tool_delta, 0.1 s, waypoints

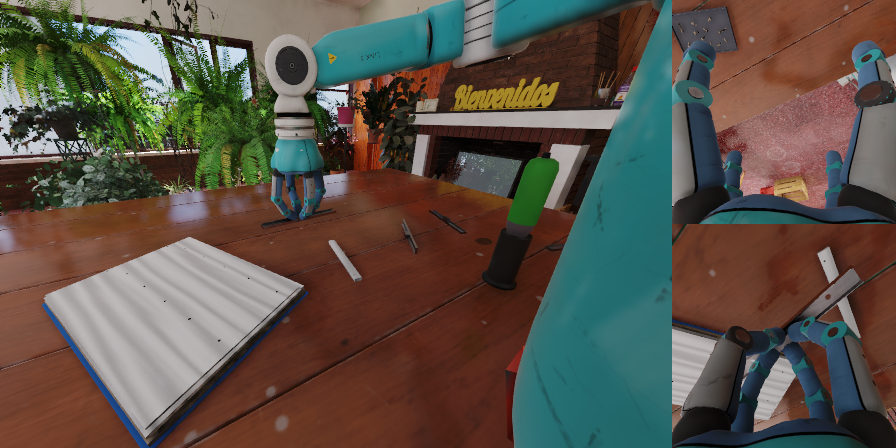R -63 152 376, 0 100 0, 57 0 -82, 2, tips 0 -8 122, 14 0 121, 0 8 122, -15 0 121. L -408 -79 -58, 0 100 0, 68 0 73, 126, tips 0 73 123, 73 0 123, 0 -73 123, -73 0 123. Base. Head -47 25. Camera 246, 0 42 91, 100 0 0

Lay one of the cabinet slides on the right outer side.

R425485500500499481498t500503499i497498499m500495496r503498498 L501500500500500500500 B500500501 E500500
